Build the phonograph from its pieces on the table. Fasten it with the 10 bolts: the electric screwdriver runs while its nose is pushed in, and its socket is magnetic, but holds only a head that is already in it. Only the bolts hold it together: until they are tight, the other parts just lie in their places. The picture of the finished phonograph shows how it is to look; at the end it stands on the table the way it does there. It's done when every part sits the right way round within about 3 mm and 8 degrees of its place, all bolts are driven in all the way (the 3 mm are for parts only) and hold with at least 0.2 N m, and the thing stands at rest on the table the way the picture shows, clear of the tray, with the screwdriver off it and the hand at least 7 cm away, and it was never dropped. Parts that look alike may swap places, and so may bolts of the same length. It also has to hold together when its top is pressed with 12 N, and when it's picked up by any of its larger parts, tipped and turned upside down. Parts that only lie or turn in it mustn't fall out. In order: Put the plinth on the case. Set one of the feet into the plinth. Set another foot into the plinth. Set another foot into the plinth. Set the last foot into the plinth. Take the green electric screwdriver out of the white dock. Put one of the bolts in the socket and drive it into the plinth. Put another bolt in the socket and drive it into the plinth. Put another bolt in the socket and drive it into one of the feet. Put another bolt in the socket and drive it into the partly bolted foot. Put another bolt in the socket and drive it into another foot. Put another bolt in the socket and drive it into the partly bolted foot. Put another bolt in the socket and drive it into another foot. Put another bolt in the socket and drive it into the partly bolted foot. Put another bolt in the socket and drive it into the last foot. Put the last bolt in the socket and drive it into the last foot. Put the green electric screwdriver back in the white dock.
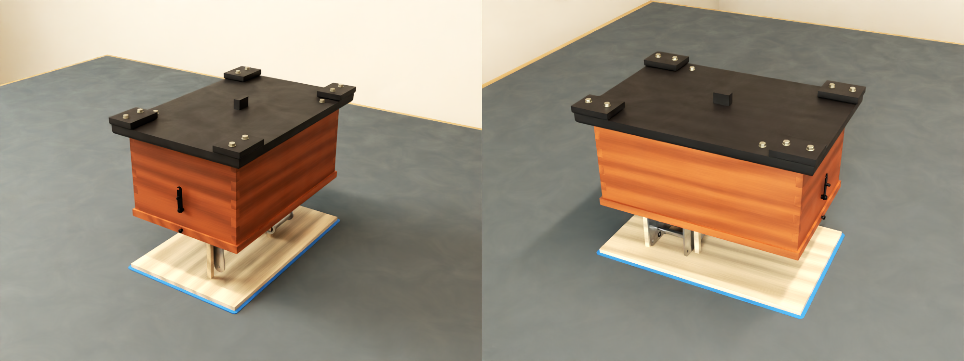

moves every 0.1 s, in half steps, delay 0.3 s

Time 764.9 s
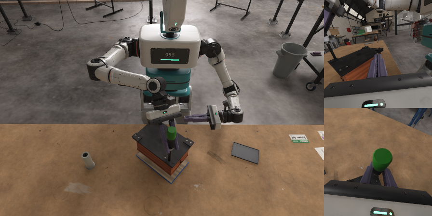C545 R510670359525575439407500462029e428629435 L528693420401510498498501600002e609707492

hold
hold
hold
hold
R500512500
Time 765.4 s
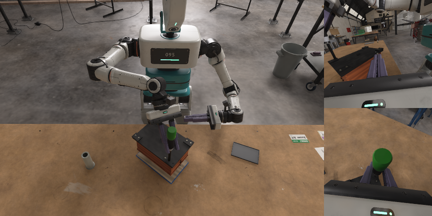C545 R510671359525575439408500462029e428629435 L528693420401510498498501600002e609707492

hold
hold
hold
R498512499
hold
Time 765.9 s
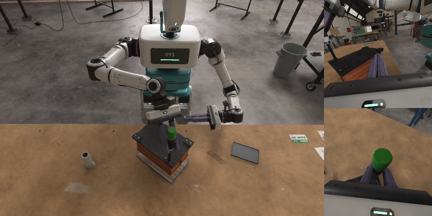C545 R510671359525575439408500461029e428629435 L528693420401510498498501600002e609707492

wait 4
R501514498
hold
hold
R500512500
hold
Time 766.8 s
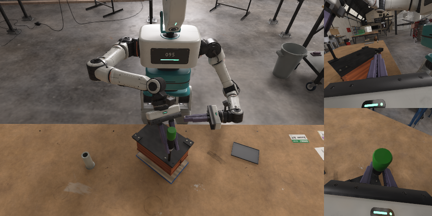C545 R510671359525575439408500462029e427629435 L528693420401510498498501600002e609707492

hold
hold
hold
R500514500
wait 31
R501512498
R500510500
R500504500
R500498500
